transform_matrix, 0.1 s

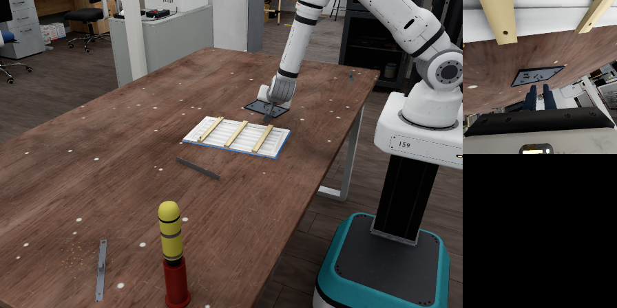R 43 -509 55, -69 -45 -56, 34 -89 29, 13. Base. Camera 1252 -32 603, -76 -40 -51, -46 89 0
matrix: 0.632 0.343 -0.694 0.043 -0.006 -0.894 -0.447 -0.509 -0.775 0.287 -0.564 0.055; gripper: 0.013
base: 0.000 0.000 0.000

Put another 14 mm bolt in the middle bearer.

matrix: 0.483 0.485 -0.728 0.006 0.160 -0.867 -0.472 -0.495 -0.861 0.112 -0.497 0.045
